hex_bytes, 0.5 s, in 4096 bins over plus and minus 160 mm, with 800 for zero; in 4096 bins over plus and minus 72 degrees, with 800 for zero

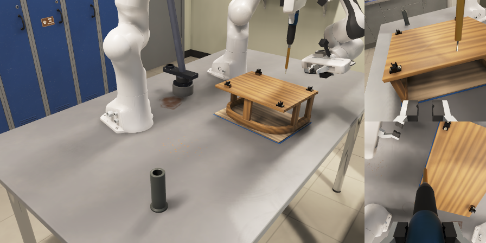R 417 242 1258, 3 100 -2, -50 0 -86, 34. L 540 449 1267, -81 21 -55, -53 16 84, 14. Camera 620, 0 47 88, 100 0 0

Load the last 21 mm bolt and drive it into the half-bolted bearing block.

3A87967B8800800800FF283D94A2DD662463AB3008
